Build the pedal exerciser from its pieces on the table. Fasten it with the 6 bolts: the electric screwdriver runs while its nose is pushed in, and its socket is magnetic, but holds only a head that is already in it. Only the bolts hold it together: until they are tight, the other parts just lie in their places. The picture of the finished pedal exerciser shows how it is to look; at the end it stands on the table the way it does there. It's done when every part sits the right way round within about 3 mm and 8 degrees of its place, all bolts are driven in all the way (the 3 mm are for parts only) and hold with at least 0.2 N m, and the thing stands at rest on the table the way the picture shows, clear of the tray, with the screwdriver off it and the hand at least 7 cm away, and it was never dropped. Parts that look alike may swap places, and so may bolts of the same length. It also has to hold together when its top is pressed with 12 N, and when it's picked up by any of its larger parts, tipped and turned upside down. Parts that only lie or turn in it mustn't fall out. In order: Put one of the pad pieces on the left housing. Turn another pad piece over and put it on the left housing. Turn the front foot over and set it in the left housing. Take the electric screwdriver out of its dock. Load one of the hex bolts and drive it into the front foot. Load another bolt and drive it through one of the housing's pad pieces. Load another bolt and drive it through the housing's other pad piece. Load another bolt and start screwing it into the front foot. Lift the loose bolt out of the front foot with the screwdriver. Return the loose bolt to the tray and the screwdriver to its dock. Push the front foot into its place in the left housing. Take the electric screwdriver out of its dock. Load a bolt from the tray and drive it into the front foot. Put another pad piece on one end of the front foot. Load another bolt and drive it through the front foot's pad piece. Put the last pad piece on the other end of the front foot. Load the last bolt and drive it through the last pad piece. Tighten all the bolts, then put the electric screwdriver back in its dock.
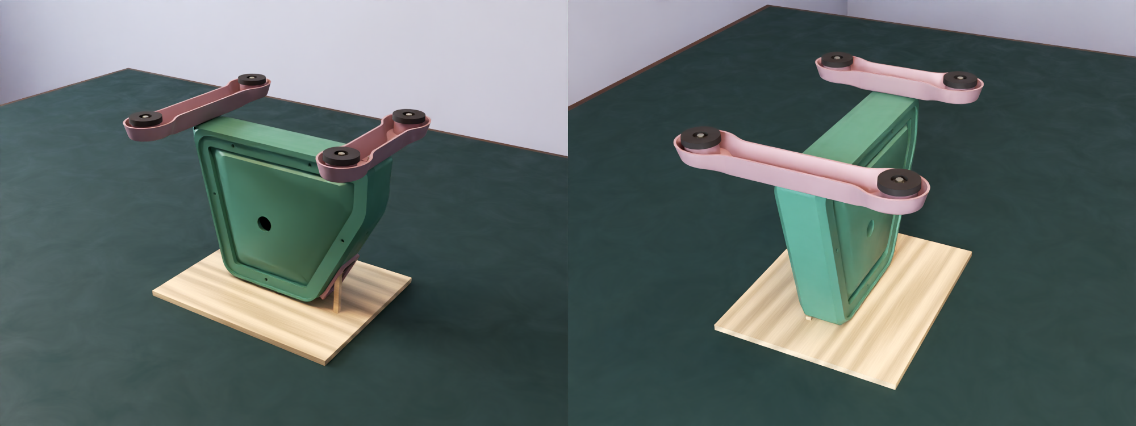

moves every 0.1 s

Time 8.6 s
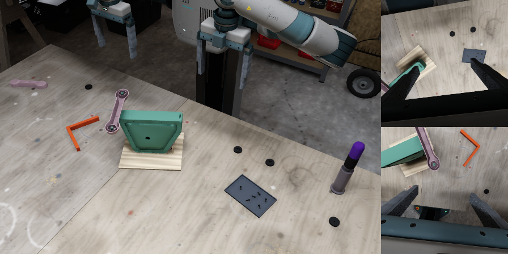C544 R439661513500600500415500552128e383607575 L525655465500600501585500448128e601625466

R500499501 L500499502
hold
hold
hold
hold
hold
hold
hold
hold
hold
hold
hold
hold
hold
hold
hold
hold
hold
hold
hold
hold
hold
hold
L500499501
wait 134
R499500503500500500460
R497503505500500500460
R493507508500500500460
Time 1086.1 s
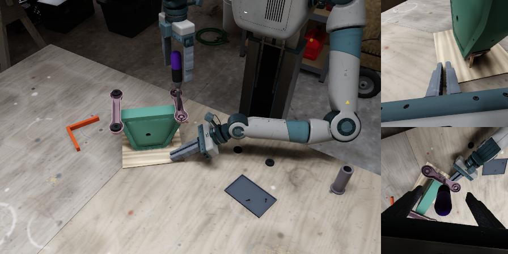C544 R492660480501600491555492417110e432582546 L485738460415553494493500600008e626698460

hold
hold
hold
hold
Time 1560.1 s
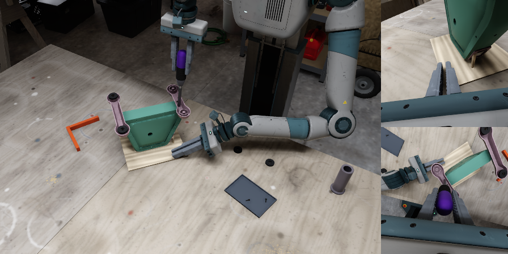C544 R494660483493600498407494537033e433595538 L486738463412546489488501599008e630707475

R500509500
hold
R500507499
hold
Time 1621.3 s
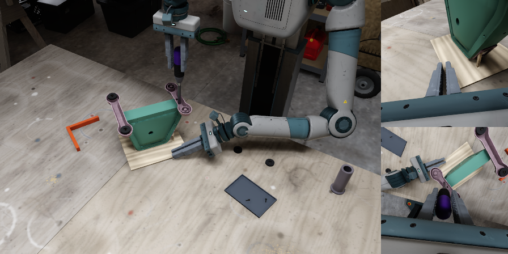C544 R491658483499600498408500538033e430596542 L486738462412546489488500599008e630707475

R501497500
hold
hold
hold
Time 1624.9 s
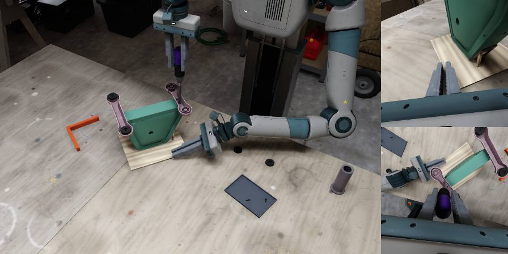C544 R492657483499600498408500538033e431595542 L486738462412546489488500599008e630707475

R501497500
hold
hold
hold
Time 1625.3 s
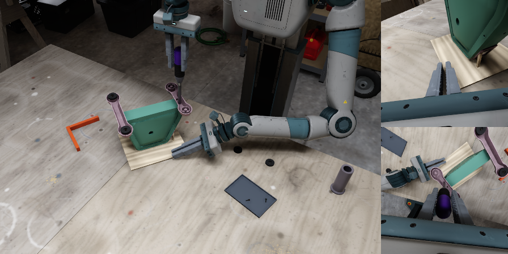C544 R492657483499600498408500538033e431595542 L486738462412546489488500599008e630707475

hold
hold
hold
hold
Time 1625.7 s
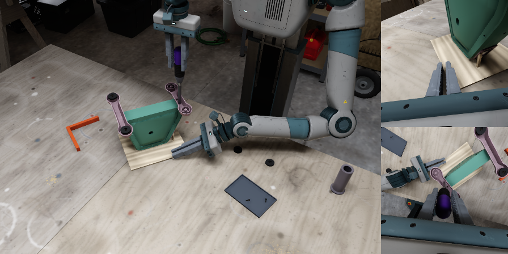C544 R492657483499600498408500538033e431595542 L486738462412546489488500599008e630707475

hold
hold
hold
hold
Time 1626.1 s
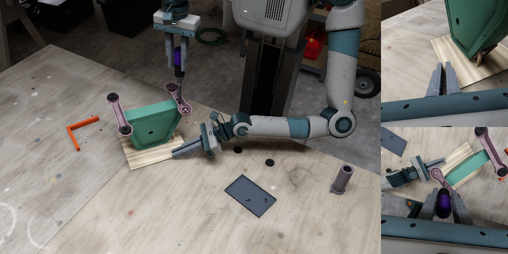C544 R492657483499600498408500538033e431595542 L486738462412546489488500599008e630707475

hold
hold
hold
R501499500
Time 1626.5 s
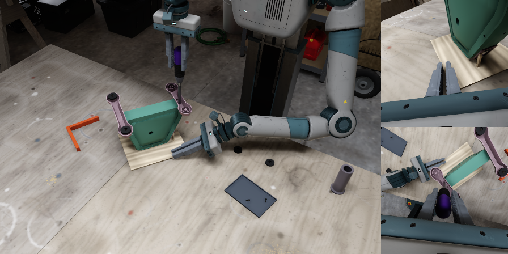C544 R492657483499600498408500538033e431595542 L486738462412546489488500599008e630707475

R501498500
hold
hold
hold
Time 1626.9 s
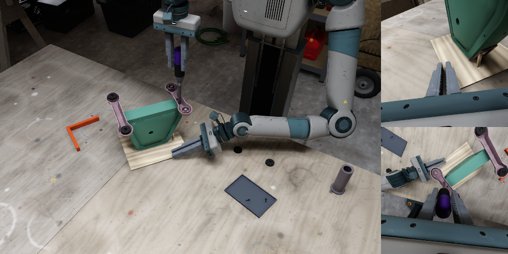C544 R492657483499600498408500538033e431595542 L486738462412546489488500599008e630707475

R501500500
R500502501
hold
hold
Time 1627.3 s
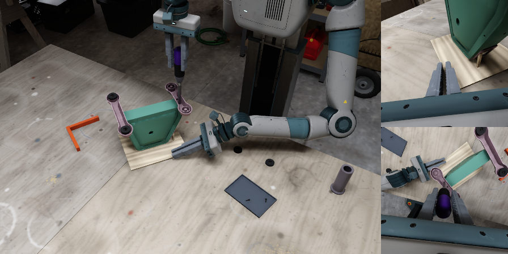C544 R492657483499600498408500538033e431595542 L486738462412546489488500599008e630707475

R501502500
hold
hold
hold
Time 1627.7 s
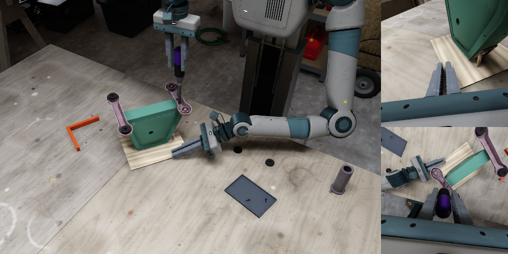C544 R492657483499600499408500538033e431595542 L486738462412546489488500599008e630707475

hold
hold
hold
hold
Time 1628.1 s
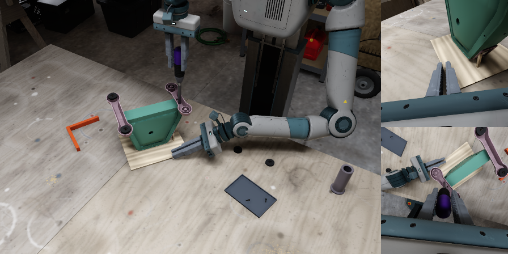C544 R492657483499600499408500538033e431595542 L486738462412546489488500599008e630707475

hold
hold
hold
hold
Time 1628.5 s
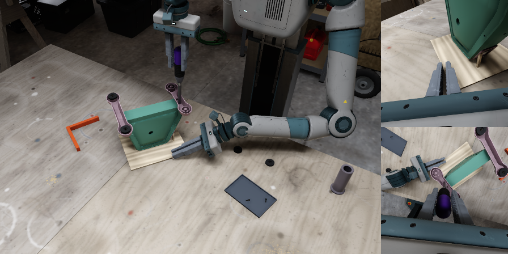C544 R492657483499600499408500538033e431595542 L486738462412546489488500599008e630707475

hold
hold
hold
hold
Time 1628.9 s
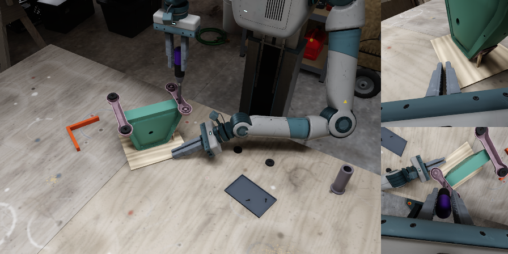C544 R492657483499600499408500538033e431595542 L486738462412546489488500599008e630707475

hold
hold
hold
hold
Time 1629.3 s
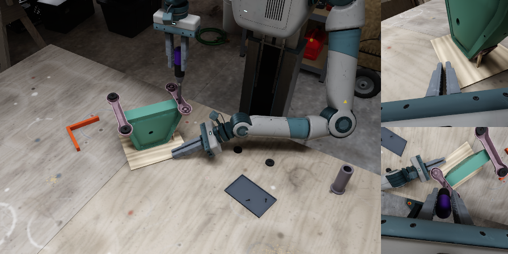C544 R492657483499600499408500538033e431595542 L486738462412546489488500599008e630707475

hold
hold
hold
hold
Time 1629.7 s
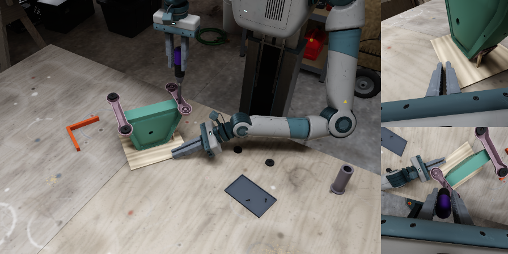C544 R492657483500600499408500538033e431596542 L486738462412546489488500599008e630707475

hold
hold
hold
hold
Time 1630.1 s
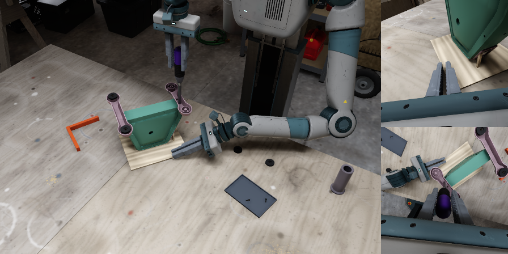C544 R492657483500600499408500538033e431596542 L486738462412546489488500599008e630707475

hold
hold
hold
hold
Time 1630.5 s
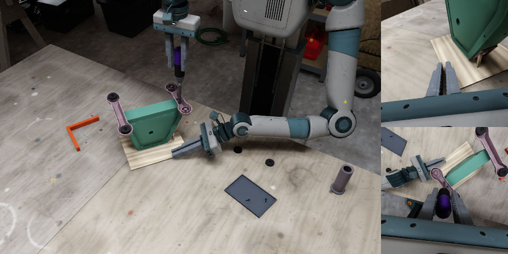C544 R492657483500600499408500538033e431595542 L486738462412546489488500599008e630707475

hold
hold
hold
hold
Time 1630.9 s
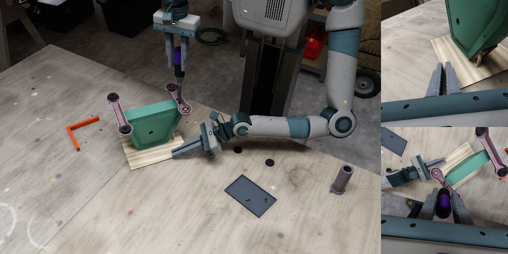C544 R492657483500600499408500538033e431596542 L486738463412546489488500599008e630707475

hold
hold
hold
hold
